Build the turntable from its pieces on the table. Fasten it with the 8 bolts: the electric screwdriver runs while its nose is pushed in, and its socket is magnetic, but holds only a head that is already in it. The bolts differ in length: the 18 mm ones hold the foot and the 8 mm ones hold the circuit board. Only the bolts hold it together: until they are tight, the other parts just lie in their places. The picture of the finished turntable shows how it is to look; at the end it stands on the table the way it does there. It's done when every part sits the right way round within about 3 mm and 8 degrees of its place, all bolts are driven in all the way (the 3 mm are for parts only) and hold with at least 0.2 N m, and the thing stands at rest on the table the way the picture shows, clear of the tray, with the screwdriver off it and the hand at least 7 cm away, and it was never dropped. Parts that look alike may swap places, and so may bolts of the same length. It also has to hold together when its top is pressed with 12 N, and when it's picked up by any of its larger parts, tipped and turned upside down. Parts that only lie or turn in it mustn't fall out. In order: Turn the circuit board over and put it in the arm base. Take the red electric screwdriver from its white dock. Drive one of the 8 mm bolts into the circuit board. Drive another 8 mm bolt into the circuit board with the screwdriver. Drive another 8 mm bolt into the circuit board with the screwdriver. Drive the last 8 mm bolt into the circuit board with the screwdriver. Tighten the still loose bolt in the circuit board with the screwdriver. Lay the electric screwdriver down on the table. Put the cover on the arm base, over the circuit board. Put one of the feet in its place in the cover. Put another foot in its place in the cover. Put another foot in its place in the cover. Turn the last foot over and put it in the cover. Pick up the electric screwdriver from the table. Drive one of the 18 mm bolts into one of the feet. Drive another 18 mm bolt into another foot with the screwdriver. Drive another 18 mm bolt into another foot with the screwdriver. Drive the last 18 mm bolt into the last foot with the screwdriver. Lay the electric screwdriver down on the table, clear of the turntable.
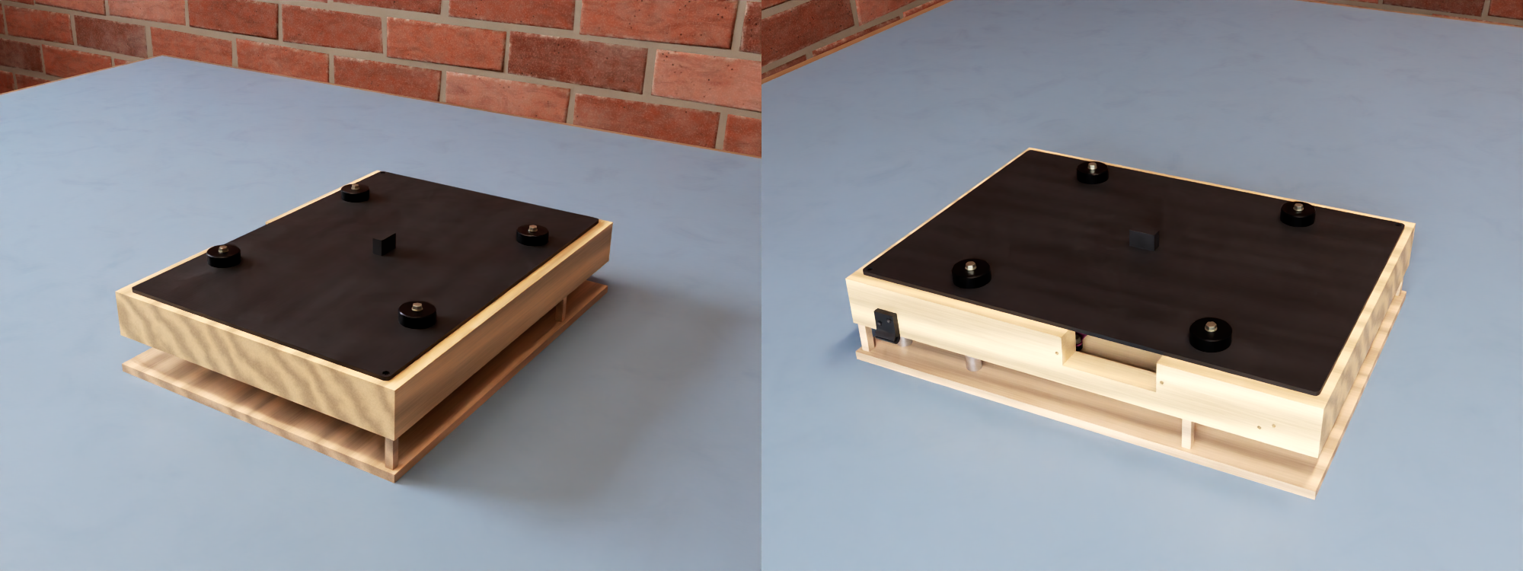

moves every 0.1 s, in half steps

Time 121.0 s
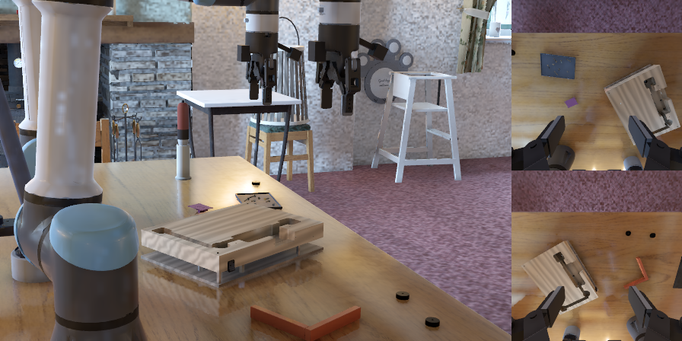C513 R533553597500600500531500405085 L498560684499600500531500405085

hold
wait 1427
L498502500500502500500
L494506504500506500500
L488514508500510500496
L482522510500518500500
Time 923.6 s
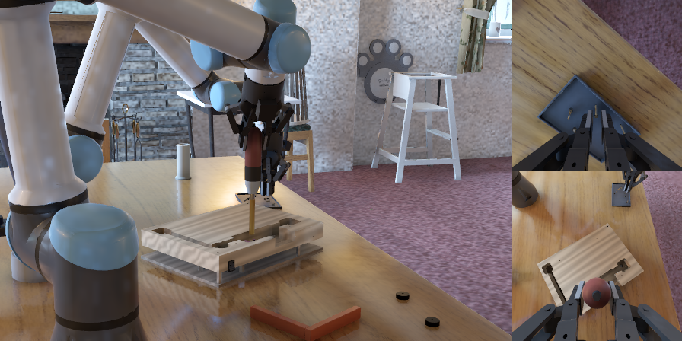C513 R495570614488588545597500524033 L505626732499600499582500443011

R500470500
R500480500
hold
hold
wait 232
L498502500
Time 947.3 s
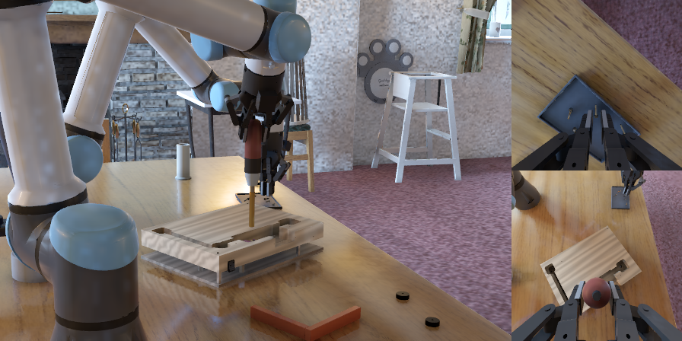C513 R495567614488588545597500524033 L505626732499600499582500443011

L498506500
L498508500
L500508500
L500508500
L500508500
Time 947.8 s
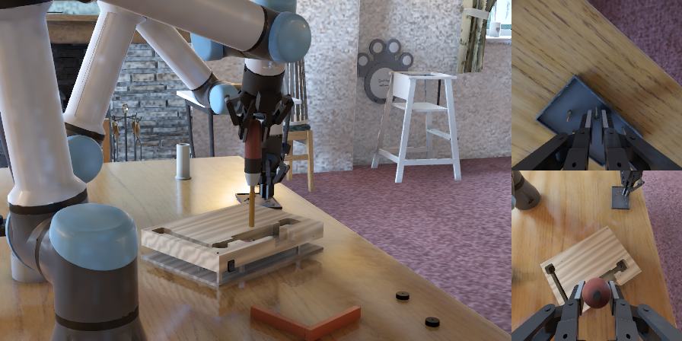C513 R495567614488588545597500524033 L504628732499600499582500443011

L500508500
L500508500
L500508500
L500500500
hold
hold
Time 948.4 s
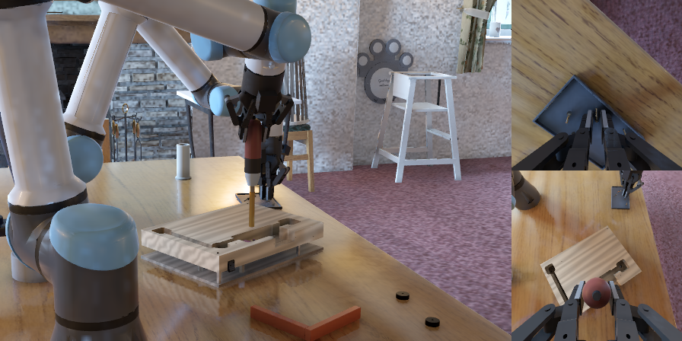C513 R495567614488588545597500524033 L504629732499600499582500443011

hold
hold
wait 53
L500500500500500500495
L500500500500500500495
hold
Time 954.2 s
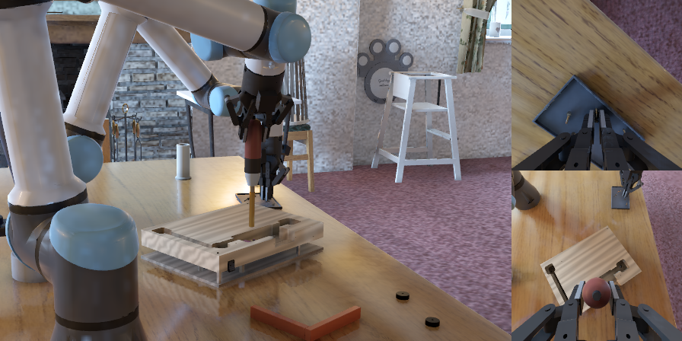C513 R495567614488588545597500524033 L504629732499600499582500443006

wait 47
L500498500
L498490500
L496486500
L492492500
L488502500
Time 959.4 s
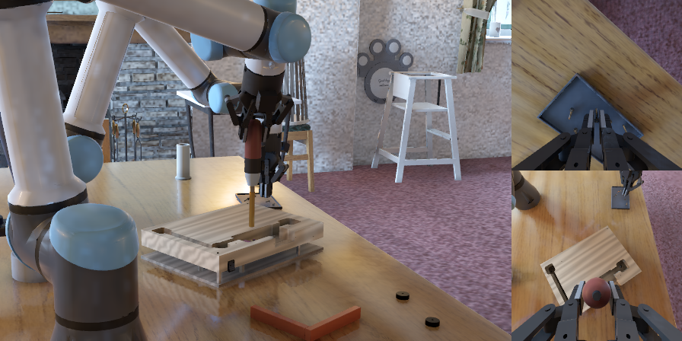C513 R495567614488588545597500524033 L504627732499600499582500443006

L492510502
L498512500
L500508500
hold
hold
hold
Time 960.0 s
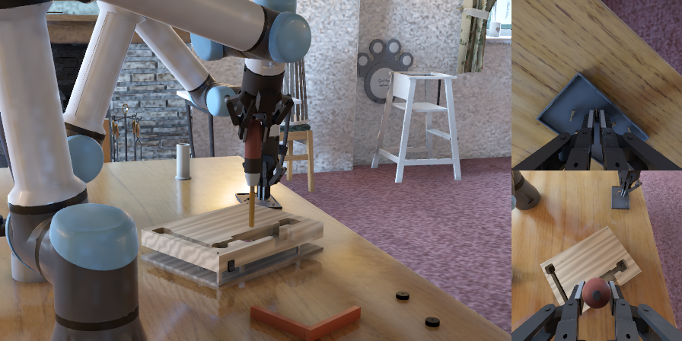C513 R495567614488588545597500524033 L503629732499600499582500443006

hold
hold
hold
L500500500502500500506
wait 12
L500494500500500500503
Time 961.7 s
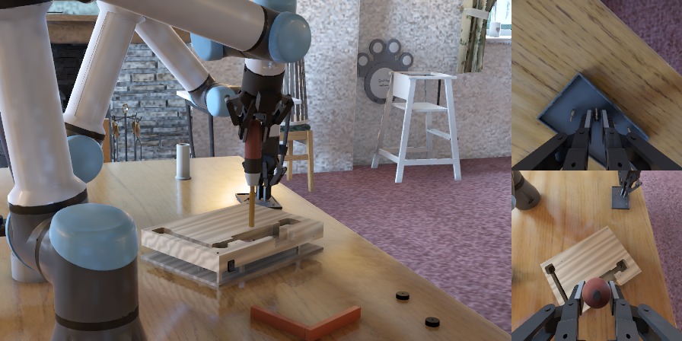C513 R495567614488588545597500524033 L503628732499600500582501443012

L500486500
L504482504500500500496
L508488510
L508496512
hold
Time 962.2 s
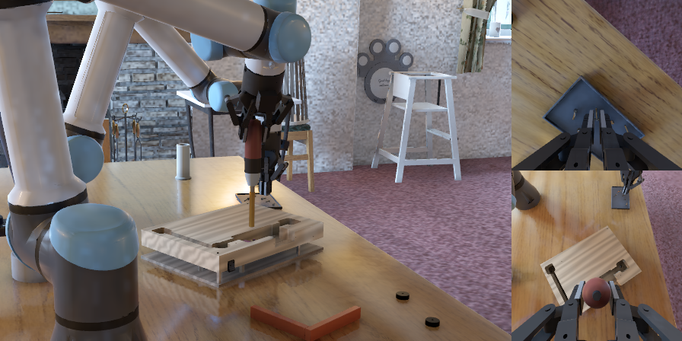C513 R495567614488588545597500524033 L504626734499600499582501443007

hold
hold
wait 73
L500490500
L500478500
L500470500500496498500
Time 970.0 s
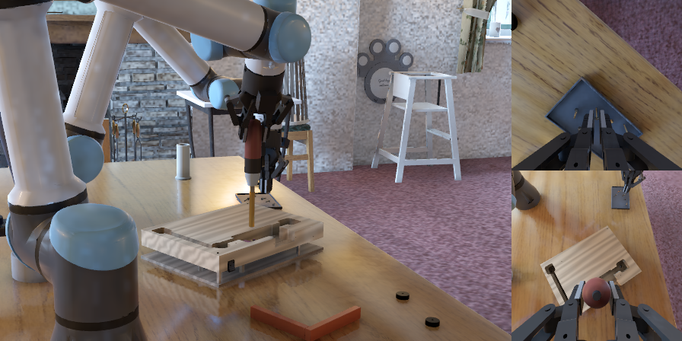C513 R495567614488588545597500524033 L504623734499600500582501443007

L498468498498488500500
L500474498500480500500
L500486498500474500500
L500494496500470500500
L500496496500466500500
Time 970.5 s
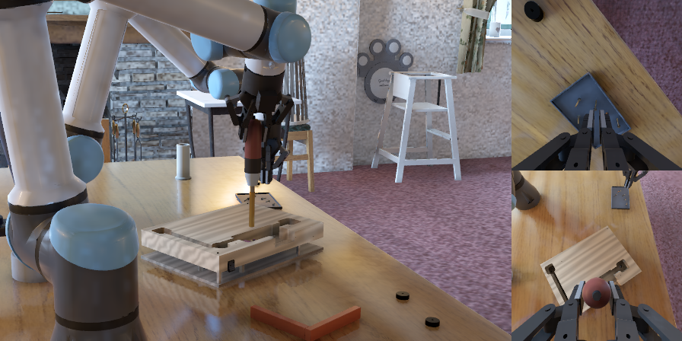C513 R495567614488588545597500524033 L504618734499600499592500461007

L500498494500464500500
L498498494500466500500
L498498496500466500500
L500498496500464500500
L500498496500464500500
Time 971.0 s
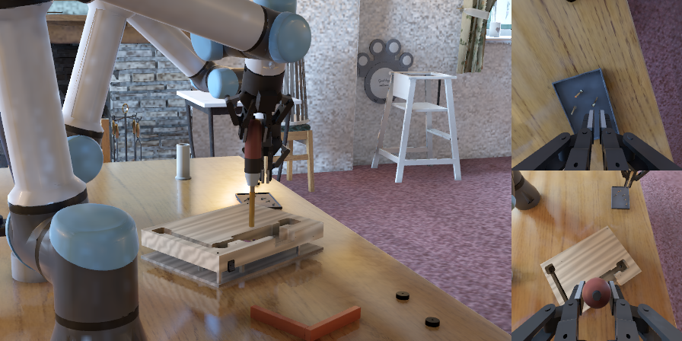C513 R495567614488588545597500524033 L504617732499600500600501494007

L500498496500464500500
L500498494498464500500
L500498494498464500500
L498498496500464500500
L500498496500466500500
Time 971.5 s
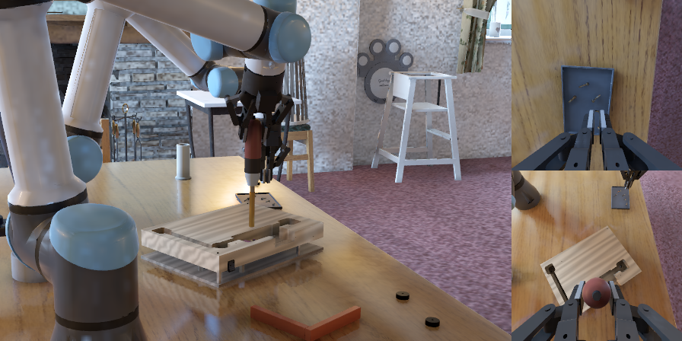C513 R495567614488588545597500524033 L504617731499600499597501525007

L500498496500466500500
L500498496500466500500
L500498496500464500500
L500498496500464500500
L498498496500464500500
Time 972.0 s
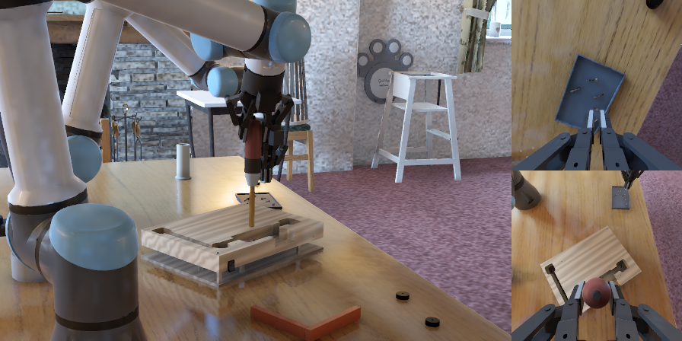C513 R495567614488588545597500524033 L504616730499600499581501559007

L498498496500466500500
L500498494500466500500
L500498494500464500500
L500498496500464500500
L500498496500464500500
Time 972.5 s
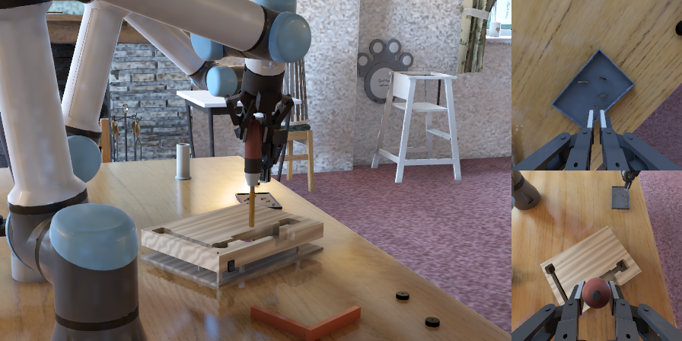C513 R495567614488588545597500524033 L503616729499600499556501583007

L500498496500464500500
L500498496500464500500
L500498496500466500500
L500498496500466500500
L500498496500464500500
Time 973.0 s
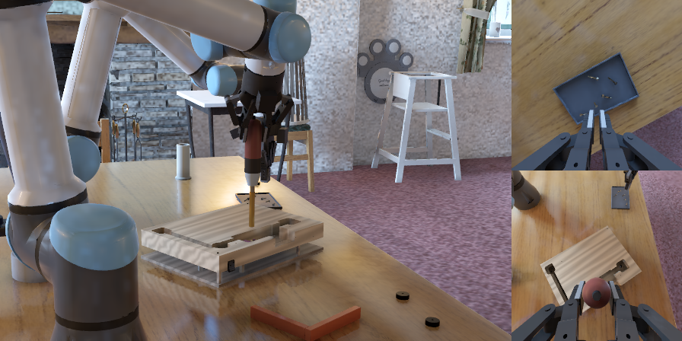C513 R495567614488588545597500524033 L503615727499600499525501597007

L500498496500464500500
L498498496500466500500
L498500496500464500500
L500506496500464500500
L500512496500466500500
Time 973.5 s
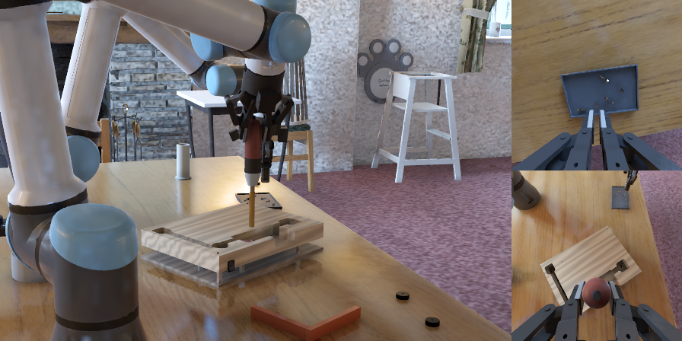C513 R495567614488588545597500524033 L503615726499600499491500600007

L500526496500474500500
L500542496500482500500
L500544498500488500500
L500534498
L500520500
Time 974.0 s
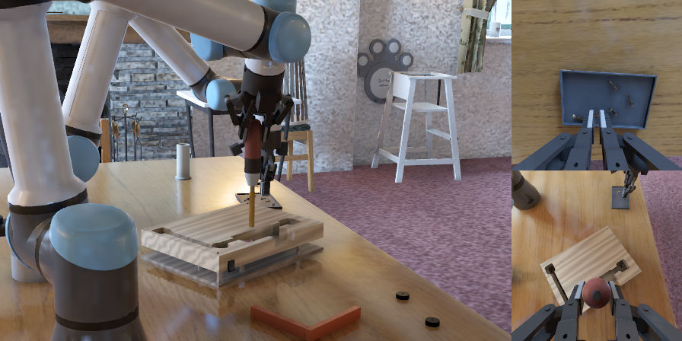C513 R495567614488588545597500524033 L503624726499600499475500597007

L500508500
hold
L500500500
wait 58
L498500500500502500500
L498502500500504500500
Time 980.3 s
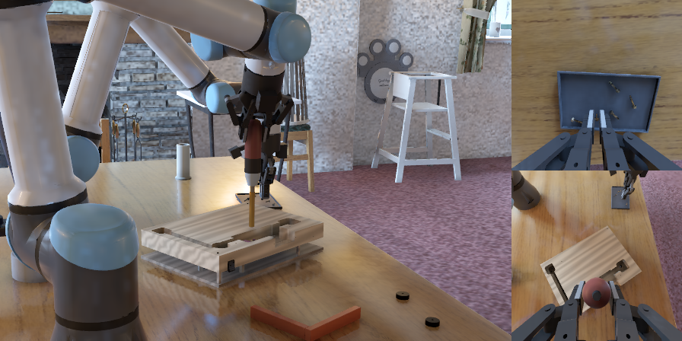C513 R495567614488588545597500524033 L503626726499600499476500597007

L500502500500504500500
L500504500500504500500
L498502500500504500500
L498502500500504500500
L498504500500504500500
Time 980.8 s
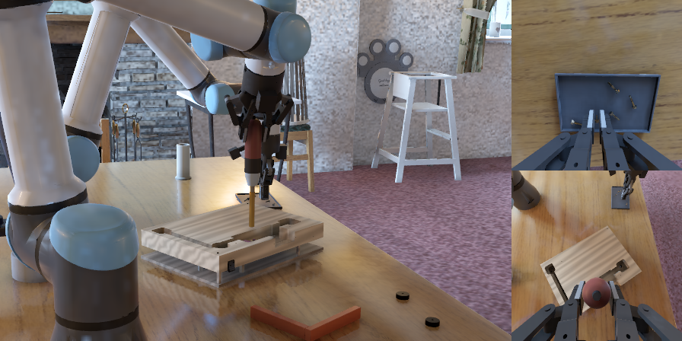C513 R495567614488588545597500524033 L503626726499600499480500598007

L498508500500504500500
L500508500
L500508500
L500510500
L500510500
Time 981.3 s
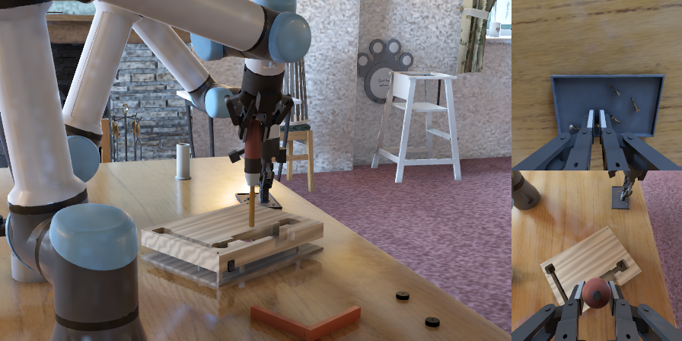C513 R495567614488588545597500524033 L503629726499600499481500598007

hold
L500500500
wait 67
L500502500
hold
hold
L498502500500500500495
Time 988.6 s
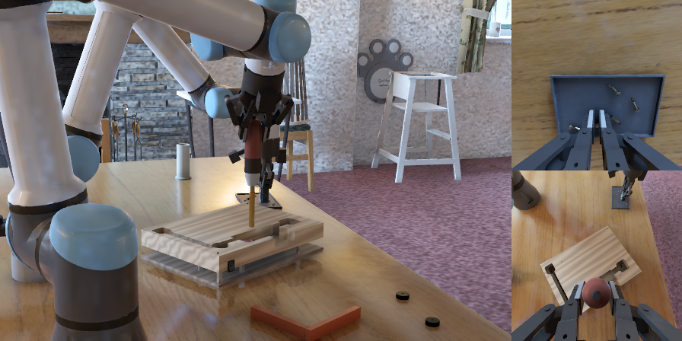C513 R495567614488588545597500524033 L503629726499600500481500598007

hold
hold
L500498500
R500496500 L500496500
R500486502 L502490500
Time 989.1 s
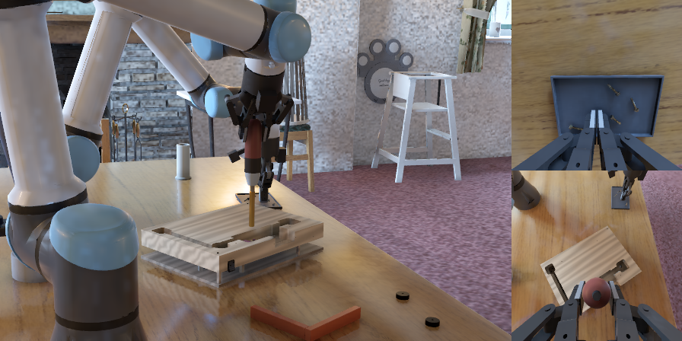C513 R495567614488588545597500524033 L502628726499600499481500598001

R502476506 L502480498498502500500
R510474524 L502464494496508502500
R517474546 L504456490492514504500
R523474564 L506468482488520506500
R527474575 L506482478484526506500
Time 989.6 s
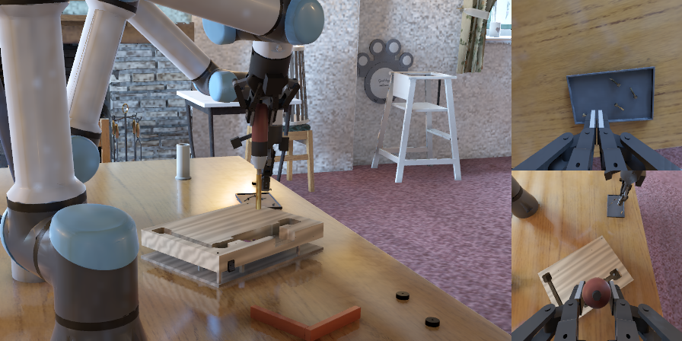C513 R499560626488589544597501524033 L504620723496600493494507600001

R529476579 L506490478484528506500
R531474581 L508492478482530506500
R530474583 L508492476480530506500
R530474583 L508492476478530504500
R531474581 L506494476478530502500
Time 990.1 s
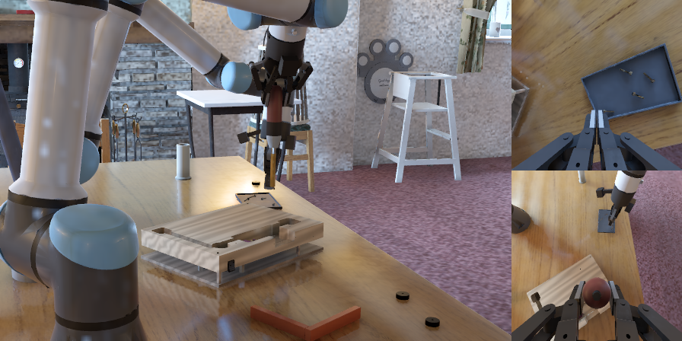C513 R507553648488589544597501524033 L506617716488597477521525595001

R529476579 L506494478478530502500
R527478567 L506492478480528500500
R521482554 L506492476478528500500
R515486538 L508492476478528498500
R510492524 L508492476476528498500
